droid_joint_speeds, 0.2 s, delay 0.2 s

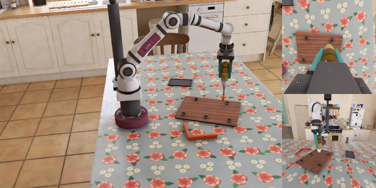R joints -7 41 70 -19 79 -83, 495 74 179, 3 6 -100, 92 -40 0, 36. Camera 45 -1306 819, 1 89 -46, 100 -4 -7

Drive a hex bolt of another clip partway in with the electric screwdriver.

[-0.07, -0.03, 0.08, -0.03, -0.15, 0.14, 0.67]
